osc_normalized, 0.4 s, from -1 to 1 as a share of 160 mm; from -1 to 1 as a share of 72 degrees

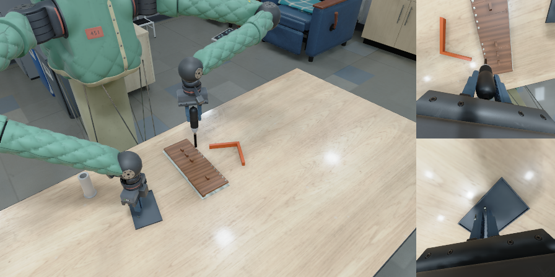R 709 -227 788, -1 -1 -100, -65 76 0, 7. L 594 112 950, 1 0 -100, -51 -86 0, 32. Base. Camera 1422 -450 1693, -61 46 -65, 62 78 -2

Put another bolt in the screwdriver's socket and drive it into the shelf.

[0.000, 0.000, 0.000, 0.000, 0.000, 0.000, 0.84, 0.005, -0.005, -0.028, 0.000, 0.000, 0.000, 1.00, 0.000, 0.000, 0.000]
